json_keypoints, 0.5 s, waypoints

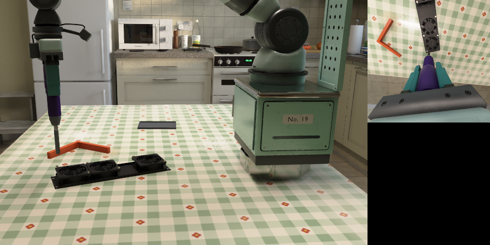R 594 38 232, -2 5 -100, -34 94 5, 37. Camera 362 1009 400, -10 -96 -25, -100 10 1
{"arm": {"points": [595.9, 32.2, 352.3, 603.5, 11.3, 230.9, 584.0, 64.8, 233.9]}}

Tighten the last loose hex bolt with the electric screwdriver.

{"arm": {"points": [599.1, 40.1, 348.4, 607.6, 18.8, 228.3, 591.4, 63.1, 228.6]}}
